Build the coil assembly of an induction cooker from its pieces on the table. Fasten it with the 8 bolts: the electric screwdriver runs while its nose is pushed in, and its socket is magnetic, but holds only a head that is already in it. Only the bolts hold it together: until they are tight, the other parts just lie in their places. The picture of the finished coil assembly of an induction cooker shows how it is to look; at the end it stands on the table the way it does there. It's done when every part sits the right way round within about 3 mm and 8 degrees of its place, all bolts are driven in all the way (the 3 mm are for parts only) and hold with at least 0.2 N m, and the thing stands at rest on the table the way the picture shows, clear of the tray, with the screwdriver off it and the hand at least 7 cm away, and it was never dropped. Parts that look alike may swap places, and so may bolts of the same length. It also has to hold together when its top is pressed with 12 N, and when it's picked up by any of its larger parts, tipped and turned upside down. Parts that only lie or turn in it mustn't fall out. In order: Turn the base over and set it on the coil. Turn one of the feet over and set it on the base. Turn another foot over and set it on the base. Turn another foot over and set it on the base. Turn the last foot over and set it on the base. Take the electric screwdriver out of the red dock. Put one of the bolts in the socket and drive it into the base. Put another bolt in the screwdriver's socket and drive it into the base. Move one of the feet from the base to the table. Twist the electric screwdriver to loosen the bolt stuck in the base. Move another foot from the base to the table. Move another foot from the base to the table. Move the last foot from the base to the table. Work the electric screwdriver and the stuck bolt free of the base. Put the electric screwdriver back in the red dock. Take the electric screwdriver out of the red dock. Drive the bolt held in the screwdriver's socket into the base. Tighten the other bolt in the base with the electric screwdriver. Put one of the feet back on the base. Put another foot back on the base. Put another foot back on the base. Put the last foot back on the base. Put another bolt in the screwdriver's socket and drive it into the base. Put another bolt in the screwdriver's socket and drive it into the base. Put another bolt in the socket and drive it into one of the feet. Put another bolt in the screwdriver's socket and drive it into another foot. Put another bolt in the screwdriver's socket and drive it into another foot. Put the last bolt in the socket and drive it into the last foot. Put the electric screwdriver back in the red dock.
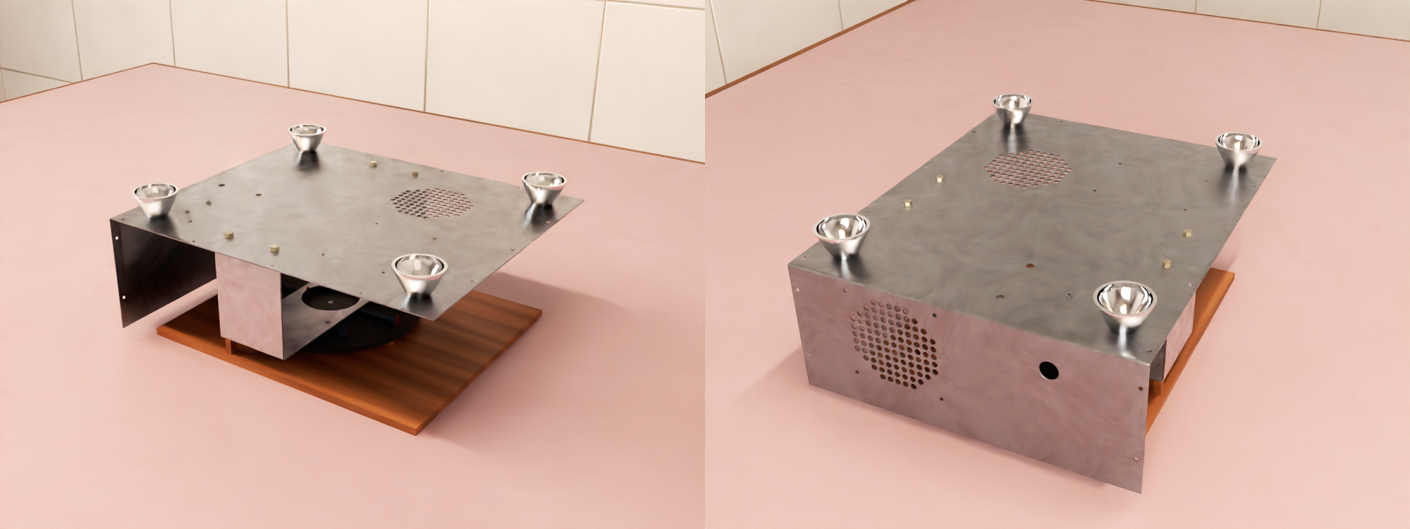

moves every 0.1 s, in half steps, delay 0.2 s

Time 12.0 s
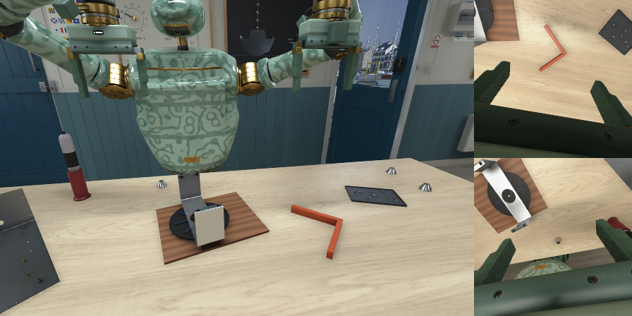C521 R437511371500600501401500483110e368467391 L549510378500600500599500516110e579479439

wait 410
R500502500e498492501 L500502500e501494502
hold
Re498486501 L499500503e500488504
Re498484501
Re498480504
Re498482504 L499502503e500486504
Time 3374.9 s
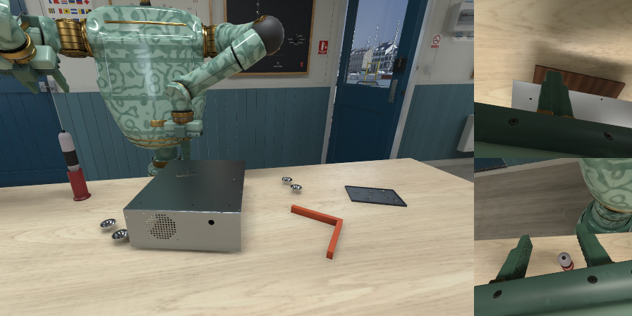C521 R375509406476565572595500531060e320469390 L459567421500600500600500493000e522476418

hold
hold
hold
hold
hold
hold
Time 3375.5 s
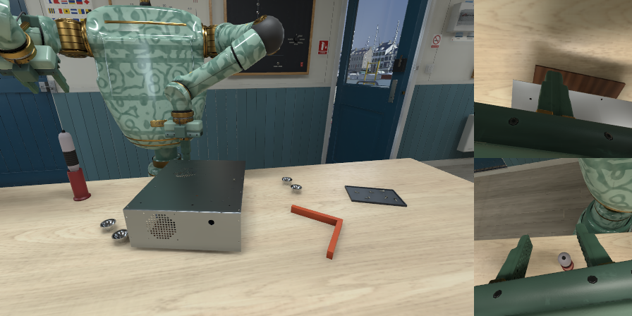C521 R375509406476565572595500531060e320469390 L459567421500600500600500493000e522476418

hold
hold
hold
hold
hold
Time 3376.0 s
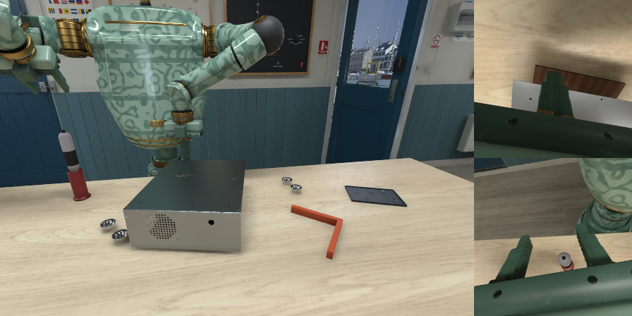C521 R375509406476565572595500531060e320469390 L459567421500600500600500493000e522476418

hold
hold
hold
hold
hold
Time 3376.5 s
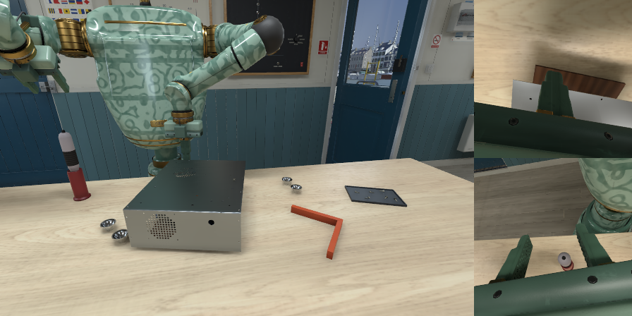C521 R375509406476565572595500531060e320469390 L459567421500600500600500493000e522476418

hold
hold
hold
hold
hold
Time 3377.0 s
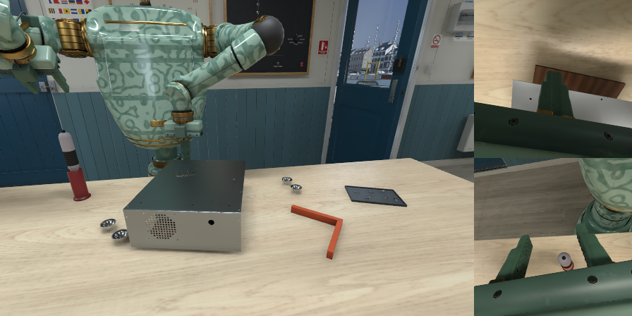C521 R375509406476565572595500531060e320469390 L459567421500600500600500493000e522476418

hold
hold
hold
hold
hold
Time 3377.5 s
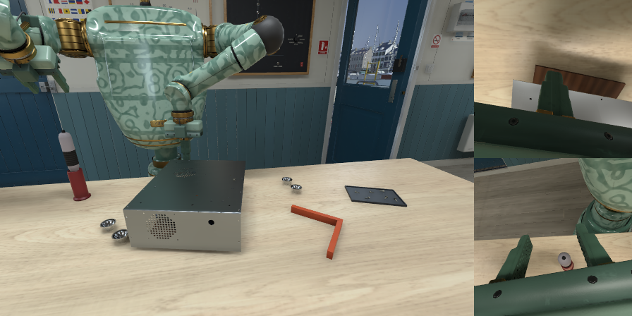C521 R375509406476565572595500531060e320469390 L459567421500600500600500493000e522476418

hold
hold
hold
hold
hold
